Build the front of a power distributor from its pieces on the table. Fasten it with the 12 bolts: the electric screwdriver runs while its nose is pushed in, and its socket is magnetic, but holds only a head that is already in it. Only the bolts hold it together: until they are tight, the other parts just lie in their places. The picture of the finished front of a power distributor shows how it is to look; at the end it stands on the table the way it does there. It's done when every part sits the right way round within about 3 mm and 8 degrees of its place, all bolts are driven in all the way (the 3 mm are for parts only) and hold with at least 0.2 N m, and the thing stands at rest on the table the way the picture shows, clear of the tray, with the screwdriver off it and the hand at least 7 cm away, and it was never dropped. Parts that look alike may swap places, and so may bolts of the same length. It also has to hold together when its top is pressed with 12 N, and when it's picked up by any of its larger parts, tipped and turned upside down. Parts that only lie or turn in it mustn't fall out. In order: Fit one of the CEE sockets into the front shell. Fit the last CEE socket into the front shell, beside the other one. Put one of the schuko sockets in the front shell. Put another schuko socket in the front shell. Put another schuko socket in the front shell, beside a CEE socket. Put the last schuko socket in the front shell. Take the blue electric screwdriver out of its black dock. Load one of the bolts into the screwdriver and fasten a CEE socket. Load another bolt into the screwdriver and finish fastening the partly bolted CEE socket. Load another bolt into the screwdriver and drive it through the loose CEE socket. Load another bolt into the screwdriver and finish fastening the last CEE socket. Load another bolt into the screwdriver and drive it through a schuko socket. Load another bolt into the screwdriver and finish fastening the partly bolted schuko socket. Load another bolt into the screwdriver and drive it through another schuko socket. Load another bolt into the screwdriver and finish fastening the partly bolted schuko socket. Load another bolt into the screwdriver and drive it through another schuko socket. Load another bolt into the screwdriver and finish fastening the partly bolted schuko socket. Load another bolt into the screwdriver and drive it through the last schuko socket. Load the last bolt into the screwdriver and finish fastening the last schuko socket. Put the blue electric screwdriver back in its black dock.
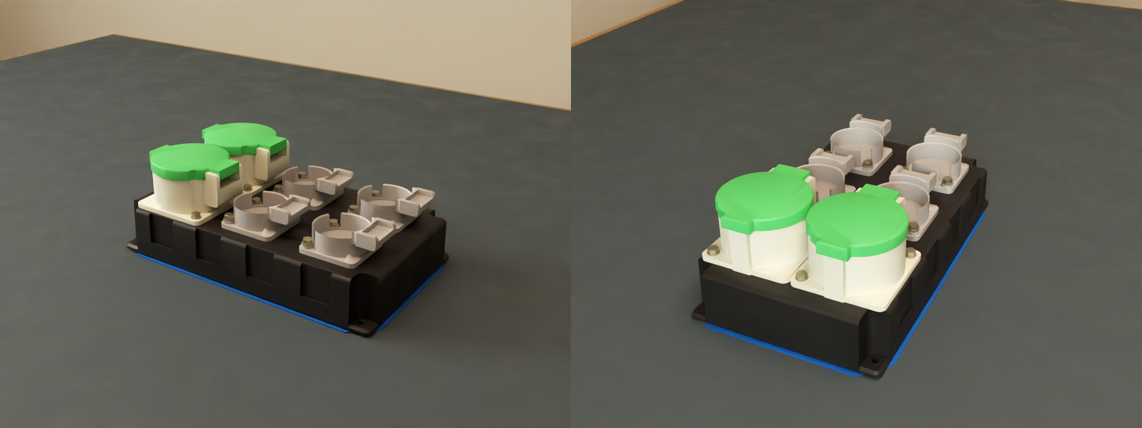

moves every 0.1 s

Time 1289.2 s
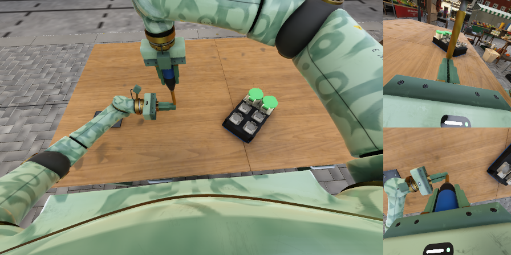C563 R481578329500600502600500510036e551529310 L481613329599512509509500400003e400588259

hold
hold
hold
hold
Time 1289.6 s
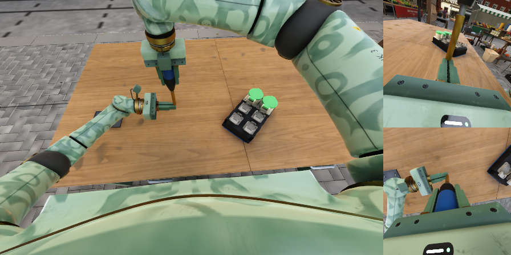C563 R481579329499600502600501510036e551529310 L481612329599511509509500400003e400588259

hold
hold
hold
R500500499
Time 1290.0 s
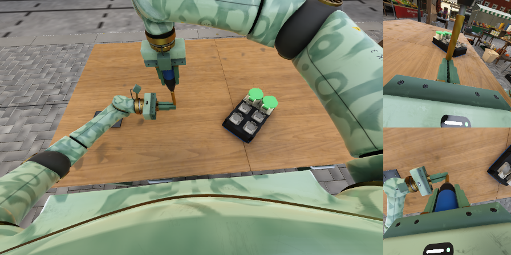C563 R481579329499600502600500510036e551529310 L481612329599511509509500400003e400588259

R500498499
R500497499
R500498499
hold
